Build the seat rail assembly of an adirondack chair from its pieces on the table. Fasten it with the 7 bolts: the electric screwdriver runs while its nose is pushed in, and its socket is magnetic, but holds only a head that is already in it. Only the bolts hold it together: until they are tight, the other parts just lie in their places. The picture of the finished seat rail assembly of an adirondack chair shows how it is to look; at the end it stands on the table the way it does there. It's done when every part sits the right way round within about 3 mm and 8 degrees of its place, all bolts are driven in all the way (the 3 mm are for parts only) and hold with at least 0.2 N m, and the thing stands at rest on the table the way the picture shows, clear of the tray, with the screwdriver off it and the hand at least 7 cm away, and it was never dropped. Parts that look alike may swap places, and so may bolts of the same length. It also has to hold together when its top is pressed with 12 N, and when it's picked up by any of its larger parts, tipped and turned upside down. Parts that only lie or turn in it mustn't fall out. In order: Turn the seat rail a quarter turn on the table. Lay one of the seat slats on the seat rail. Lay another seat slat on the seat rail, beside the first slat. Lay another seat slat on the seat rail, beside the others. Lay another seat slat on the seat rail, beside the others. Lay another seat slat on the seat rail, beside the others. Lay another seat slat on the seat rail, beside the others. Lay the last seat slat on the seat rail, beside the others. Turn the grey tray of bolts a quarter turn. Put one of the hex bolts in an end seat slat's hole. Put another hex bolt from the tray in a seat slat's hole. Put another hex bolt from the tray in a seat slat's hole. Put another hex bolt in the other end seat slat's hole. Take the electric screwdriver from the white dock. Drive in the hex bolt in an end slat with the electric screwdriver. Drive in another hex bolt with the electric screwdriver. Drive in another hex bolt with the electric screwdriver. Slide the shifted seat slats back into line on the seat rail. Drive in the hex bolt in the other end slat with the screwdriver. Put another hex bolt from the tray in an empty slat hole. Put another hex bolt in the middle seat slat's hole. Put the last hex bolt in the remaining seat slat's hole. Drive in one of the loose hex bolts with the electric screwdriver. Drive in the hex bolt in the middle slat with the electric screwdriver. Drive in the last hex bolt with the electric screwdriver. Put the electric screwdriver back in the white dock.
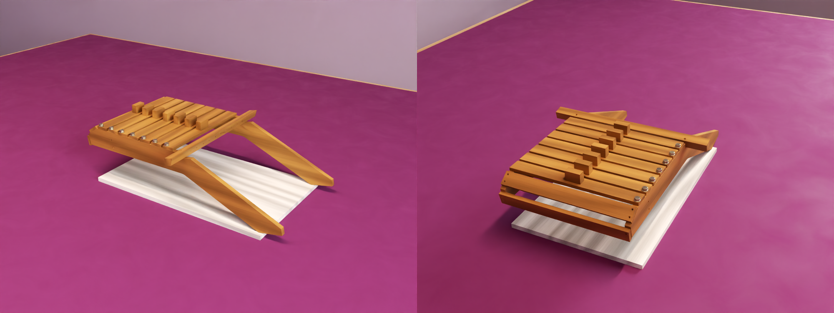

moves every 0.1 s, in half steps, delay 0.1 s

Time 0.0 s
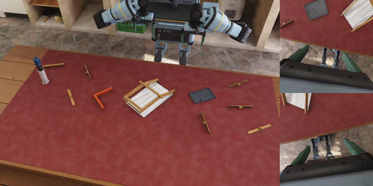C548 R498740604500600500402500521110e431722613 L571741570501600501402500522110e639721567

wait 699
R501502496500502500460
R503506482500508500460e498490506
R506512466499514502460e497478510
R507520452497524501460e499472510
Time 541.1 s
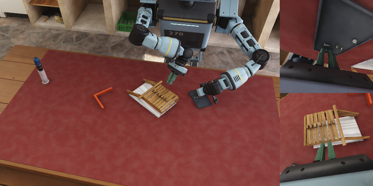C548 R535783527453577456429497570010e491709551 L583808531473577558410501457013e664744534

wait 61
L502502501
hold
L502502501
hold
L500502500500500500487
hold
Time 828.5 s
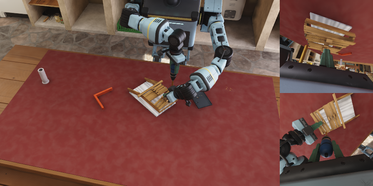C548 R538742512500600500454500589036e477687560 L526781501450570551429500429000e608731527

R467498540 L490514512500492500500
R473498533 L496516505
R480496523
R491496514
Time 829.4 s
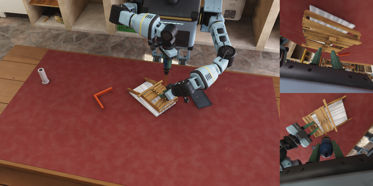C548 R530742523500600500454500589036e465684563 L523782504447571547434500425030e611731527

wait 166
R500500500 L500502500
R501508503 L502510501
R503514505 L502518501
R505516506 L502520501
R505514506 L502516501
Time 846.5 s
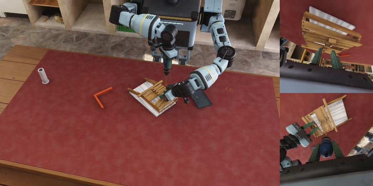C548 R530744523500600500454500589036e465685563 L524784504447571547434500425030e611732527

R506514508e503500499 L502512501
R504512508 L502510501
R503506505
hold
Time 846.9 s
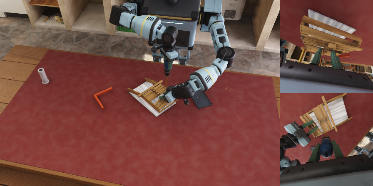C548 R531747524500600500454500589036e465685562 L524787504447571547434500425030e611734528

R500498500 L500500500
L500500500500500500480
hold
hold
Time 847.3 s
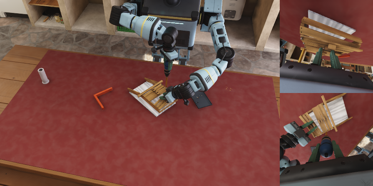C548 R532748525500600500454500589036e465685562 L524788504447571547434500425018e611734528

hold
hold
hold
hold
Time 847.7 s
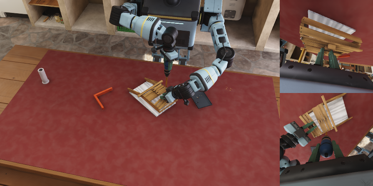C548 R531748524500600500454500589036e465685562 L524788504447571547434500425016e611734528

hold
hold
hold
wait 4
R500500500
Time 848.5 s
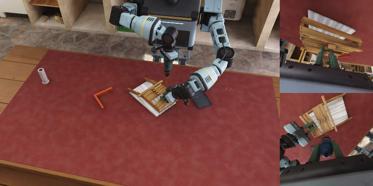C548 R531748524500600500454500589036e465685562 L524788504447571547434500425016e611734528

R499502502
R499502502
R500502500
R500504500
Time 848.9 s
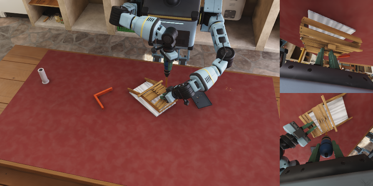C548 R531748525500600500454500589036e465686562 L524788504447571547434500425016e611734528

R497504501
R499502502
R499504502
hold
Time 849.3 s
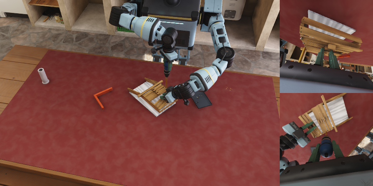C548 R531749525500600500454500589036e464686562 L524788504447571547434500425016e611734528

R500506500
R500508500
hold
R500508500
